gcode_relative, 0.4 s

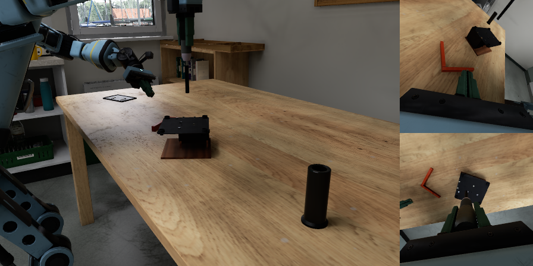R 488 -238 308, 0 0 -100, 0 -100 0, 35. L 489 68 112, 8 -84 -53, -92 -27 28, 2. Base. Camera 50 -1098 356, 46 83 -31, 87 -49 -2

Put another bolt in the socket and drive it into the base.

T1 G91 G1 X0.0 Y0.0 Z0.0 A0.0 B0.0 C0.0 S0.0
T2 G91 G1 X1.3 Y94.8 Z-10.7 A11.1 B6.4 C4.9 S0.0
